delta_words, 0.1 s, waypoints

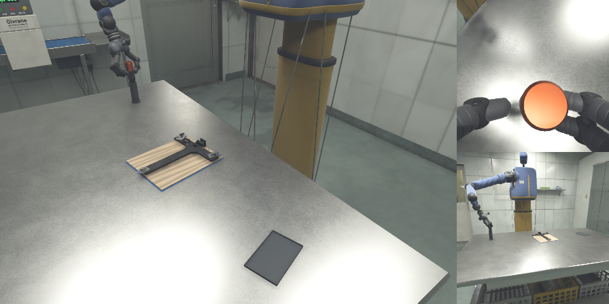R -506 515 1553, 35 90 -25, -51 -5 -86, 49, tips 0 -37 160, 15 34 160, -15 34 160. Base. Camera 669, 0 54 84, 100 0 0

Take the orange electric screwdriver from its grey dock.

R right 2 near 1 tipaway 4 ccw 10 tipleft 8 close 2t500502502i500498499m500498499 B500501500
